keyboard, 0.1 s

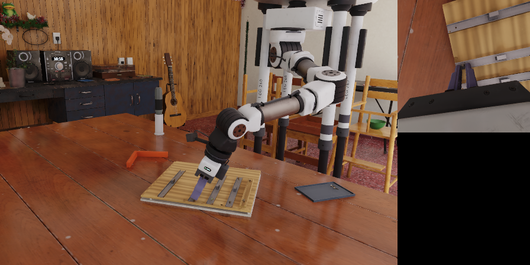R 1 402 825, -39 92 11, 27 0 96, 11. Base. Camera 439, 0 27 96, 100 -2 0

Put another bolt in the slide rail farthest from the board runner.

> z4
